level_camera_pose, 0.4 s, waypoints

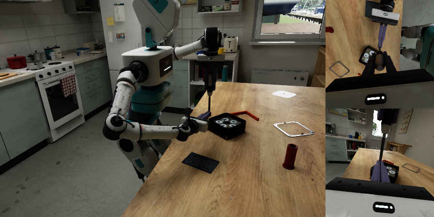R 217 497 1076, 59 4 81, 81 0 -59, 2. L 224 353 1085, 0 100 0, -95 0 31, 29. Base. Camera 650, -2 39 92, 100 5 0
R554624519559504581581500441002 L556588521500600500405500531029 B500500500

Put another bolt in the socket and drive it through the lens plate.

R554624519559503581581500441012 L556588521500600500405500531000
